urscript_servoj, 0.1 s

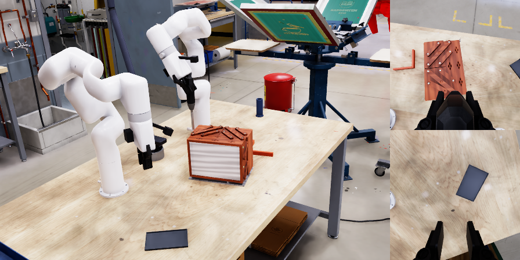R joints 22 -29 -34 129 -16 76 -67, 399 -450 290, 0 0 -100, 88 -47 0, 34. L joints 43 -17 27 109 -25 80 -98, 284 -40 412, 53 8 -85, 16 -99 1, 32. Camera 1299 -1315 907, -57 73 -39, 80 59 -7
servoj([0.3830, -0.4988, -0.5892, 2.2467, -0.2787, 1.3292, -1.1656]) # right
rq_move(156) # right
servoj([0.7558, -0.2893, 0.4666, 1.9025, -0.4322, 1.3900, -1.7142]) # left
rq_move(164) # left

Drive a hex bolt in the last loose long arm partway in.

servoj([0.7572, -0.2934, 0.4653, 1.9254, -0.4324, 1.3717, -1.7072]) # left
rq_move(255) # left
